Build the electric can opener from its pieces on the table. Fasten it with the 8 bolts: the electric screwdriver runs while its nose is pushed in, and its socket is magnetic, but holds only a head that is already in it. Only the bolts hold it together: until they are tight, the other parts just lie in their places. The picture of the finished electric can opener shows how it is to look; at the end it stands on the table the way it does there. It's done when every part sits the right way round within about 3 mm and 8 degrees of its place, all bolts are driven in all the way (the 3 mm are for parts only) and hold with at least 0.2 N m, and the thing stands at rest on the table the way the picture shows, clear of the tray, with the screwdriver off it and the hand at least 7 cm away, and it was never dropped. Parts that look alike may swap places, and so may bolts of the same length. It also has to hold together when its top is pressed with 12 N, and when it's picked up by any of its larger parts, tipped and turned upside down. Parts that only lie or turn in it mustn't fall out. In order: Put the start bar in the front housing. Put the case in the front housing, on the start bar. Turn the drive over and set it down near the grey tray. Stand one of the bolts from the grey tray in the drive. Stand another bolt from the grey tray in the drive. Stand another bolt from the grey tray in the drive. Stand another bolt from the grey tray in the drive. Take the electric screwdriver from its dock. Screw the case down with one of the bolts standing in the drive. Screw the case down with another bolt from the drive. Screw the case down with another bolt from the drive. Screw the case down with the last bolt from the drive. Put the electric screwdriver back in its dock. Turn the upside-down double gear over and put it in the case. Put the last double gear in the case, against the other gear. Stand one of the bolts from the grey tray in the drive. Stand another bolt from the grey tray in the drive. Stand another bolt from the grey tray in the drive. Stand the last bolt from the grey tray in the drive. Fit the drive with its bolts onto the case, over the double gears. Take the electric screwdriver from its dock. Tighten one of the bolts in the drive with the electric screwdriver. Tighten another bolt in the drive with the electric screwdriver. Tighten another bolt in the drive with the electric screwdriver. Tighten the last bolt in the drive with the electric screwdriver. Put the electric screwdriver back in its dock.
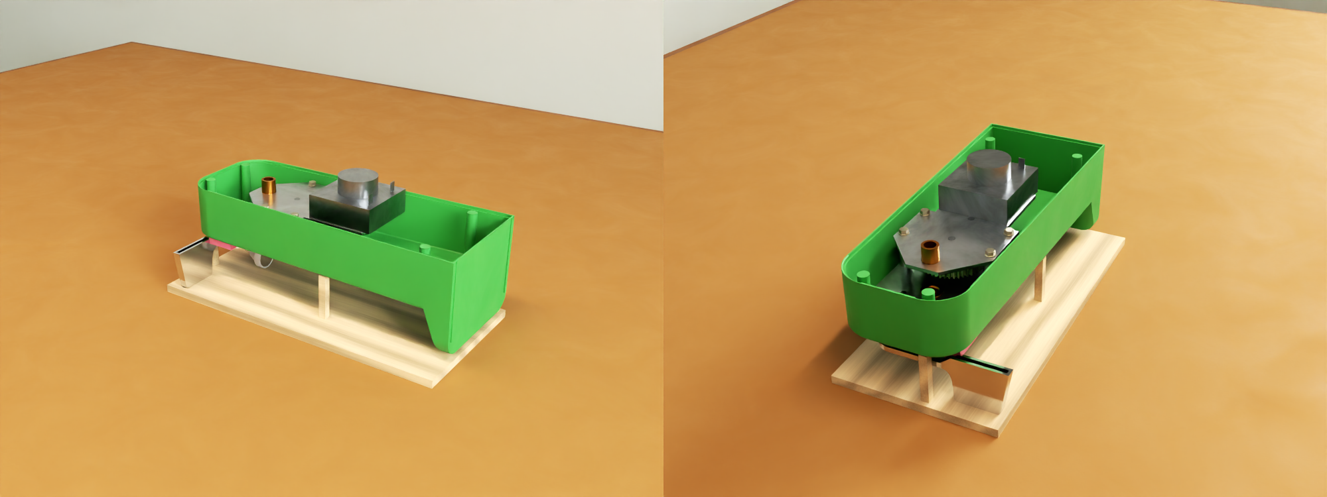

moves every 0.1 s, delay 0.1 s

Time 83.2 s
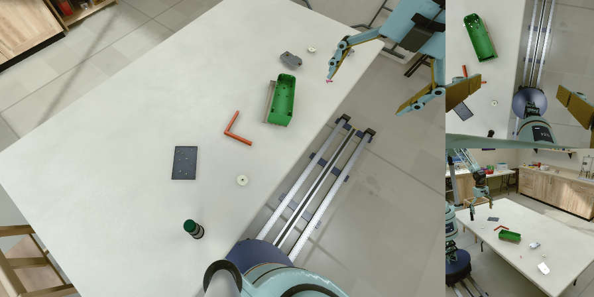C564 R595608343500600501576501435176e567442261 E540564

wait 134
B500500501
B502500506
B506500514
B510500524
B513500533
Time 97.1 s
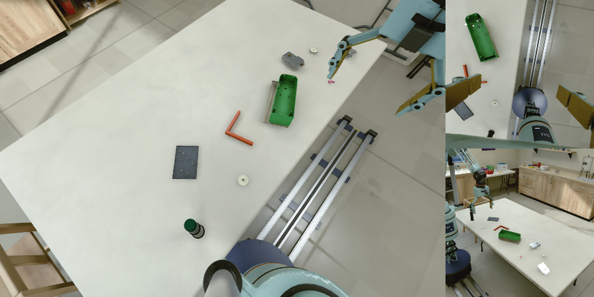C564 R595608343500600502576501435176e567442262 E540564

B516499541
B519498548
B523498555
B526497563
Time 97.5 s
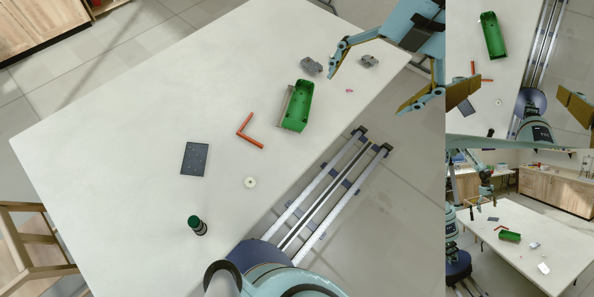C564 R595608343501600501576500435176e566442263 E540564

B529495569
B532493574
B534491578
B535488582
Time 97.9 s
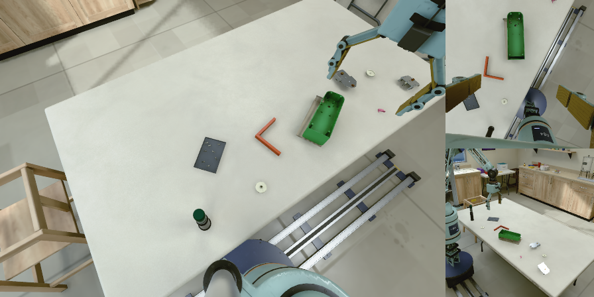C564 R595608343501600501576500435176e567442263 E540564

B535485584
B536483587
B535481587
B534479588
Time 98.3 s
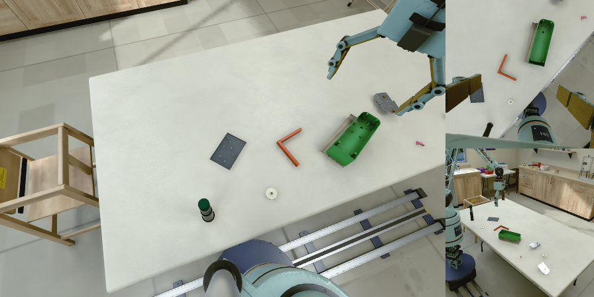C564 R595608343501600501576499435176e567442263 E540564

B532477587
B530476585
B527475581
B523475577
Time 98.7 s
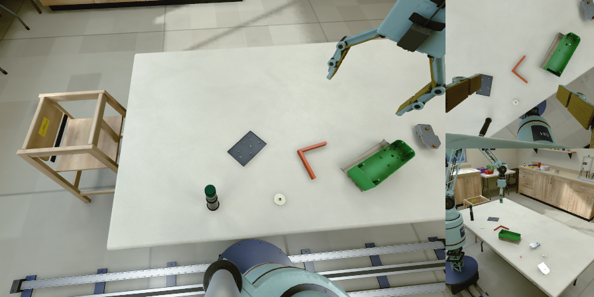C564 R595608343502600500576499435176e567442262 E540564

B520476573
B517477568
B515478562
B512481555
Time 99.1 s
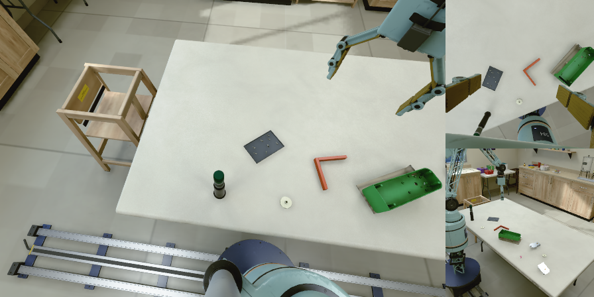C564 R595608343501600500576499435176e567442262 E540564

B509484547
B507486539
B505489531
B503492522
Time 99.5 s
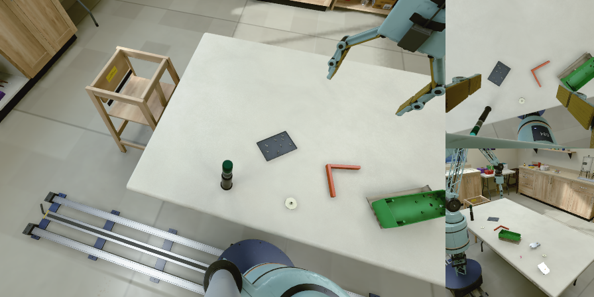C564 R595608343501600501576500435176e567442261 E540564

B502496513
hold
hold
hold
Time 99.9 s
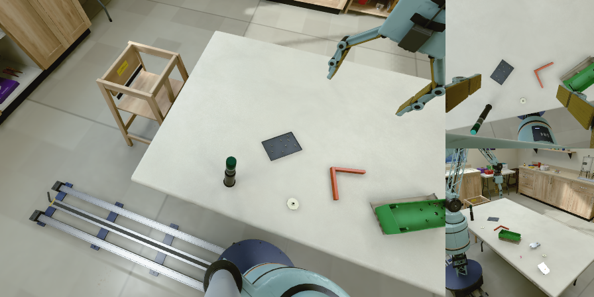C564 R595608343501600501576500435176e567442261 E540564

hold
hold
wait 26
E495499
E476496
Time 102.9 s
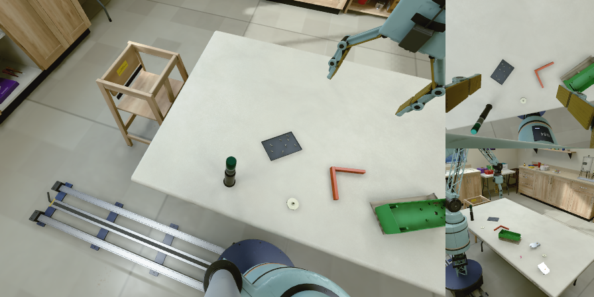C564 R595608343500600501576501435176e567442261 E540564

E446490
E411484
E381478
E361474
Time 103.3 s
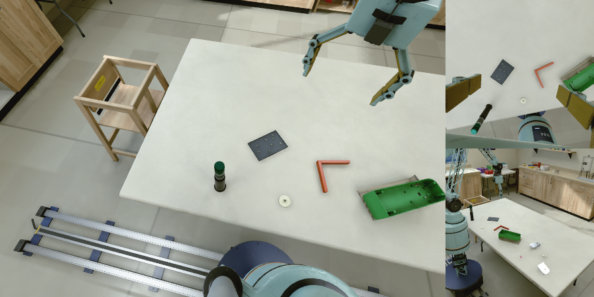C561 R567609361500600501589501454176e559443274 E527561

E356473
E365475
E388480
E412484
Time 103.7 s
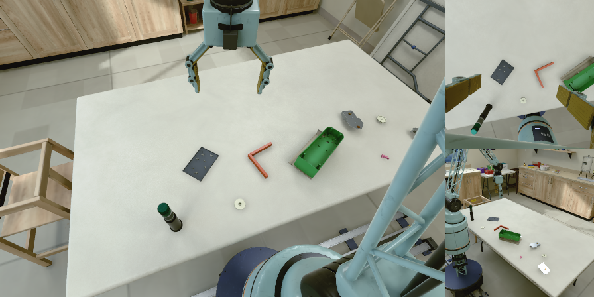C556 R501610375499600501600501500176e533445295 E500556

hold
R500500500 E515503
hold
hold
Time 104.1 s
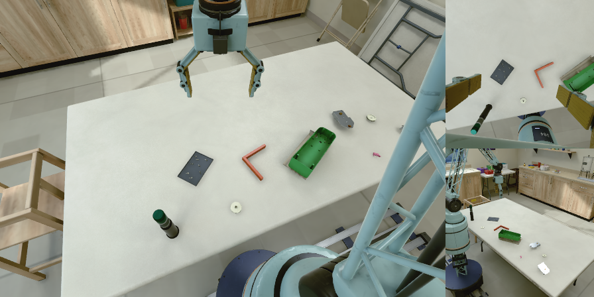C556 R501610375499600501600501500176e533445295 E500556

hold
hold
hold
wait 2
R500502500
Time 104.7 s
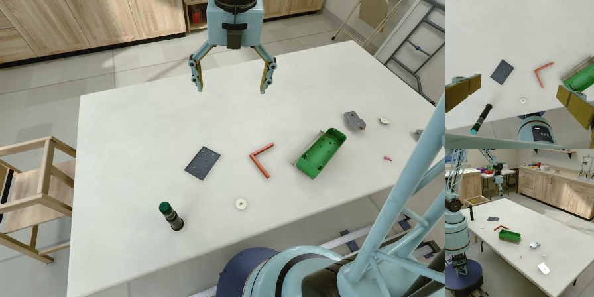C557 R508610375499600501600501495176e536444293 E502557

R500506500e500506500
R500513500e500513499
R500520500e500521499
R500525500e500526499
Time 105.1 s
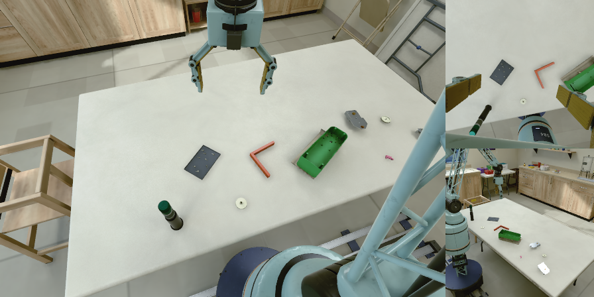C557 R508610375499600501600501495176e536445294 E502557

R500529500e500530499
R500532500e501534498
R500535500e501539496
R500536500e502543494
